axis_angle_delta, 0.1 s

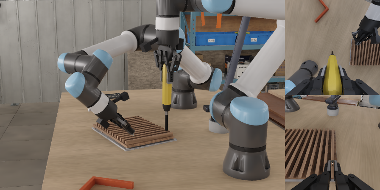R 416 162 79, -67 -27 -70, -37 93 0, 6. L 301 301 303, 0 -1 -100, 37 -93 1, 29. Camera 569 1569 539, -14 -96 -23, -99 15 0

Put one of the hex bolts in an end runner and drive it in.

right position: 0.0 0.0 -0.1
left position: 0.0 0.0 0.1; gripper: 1.9
